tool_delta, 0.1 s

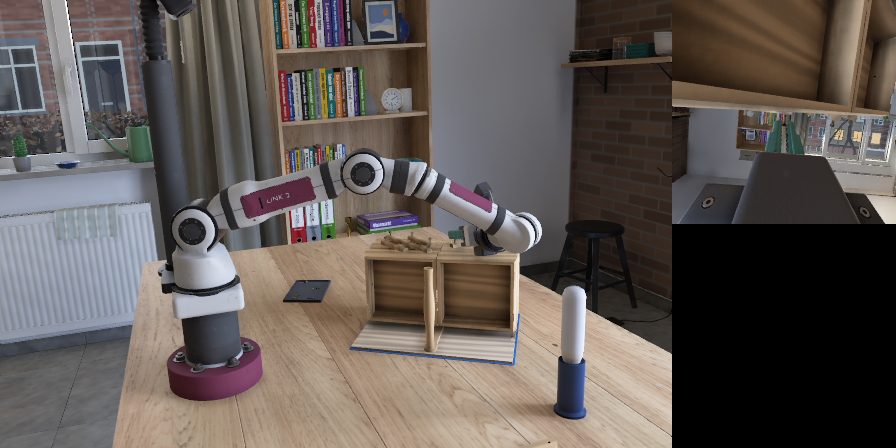R 232 325 1194, -25 24 94, -97 2 -26, 6. Camera 523, -1 23 97, 100 6 0

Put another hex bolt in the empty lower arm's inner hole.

R503500501500500500494
